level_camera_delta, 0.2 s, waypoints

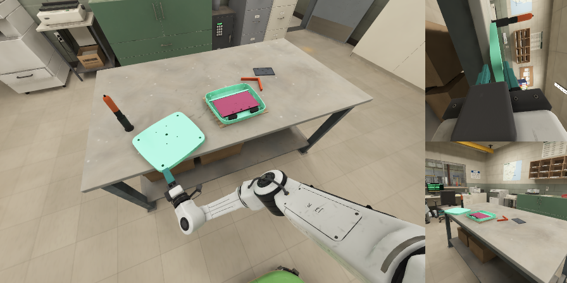R -202 616 243, -55 0 83, 0 -100 0, 32. Base. Head -20 56. Camera 1385, 0 83 56, 100 0 0

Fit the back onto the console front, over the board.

R499500500500500500504 B500500500
